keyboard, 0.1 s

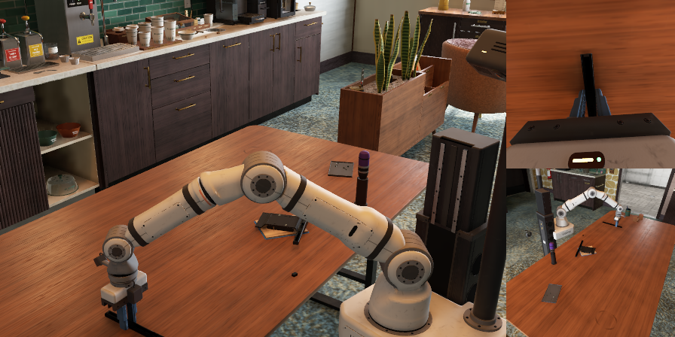R -313 913 1192, 0 100 0, 56 0 83, 18. Base. Camera 930, 0 39 92, 100 0 0

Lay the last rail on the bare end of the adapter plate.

> d3 r9 w4 e1 x17
